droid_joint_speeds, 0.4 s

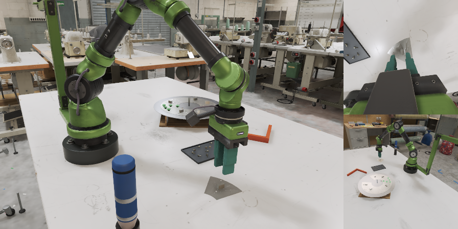R joints 42 32 -19 102 -2 57 -73, 230 -361 65, 0 0 -100, -18 -98 0, 28. Camera -172 -743 401, 51 79 -35, 84 -54 1

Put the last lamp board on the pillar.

[0.03, 0.03, 0.02, 0.02, 0.03, -0.06, -0.03, 0.70]
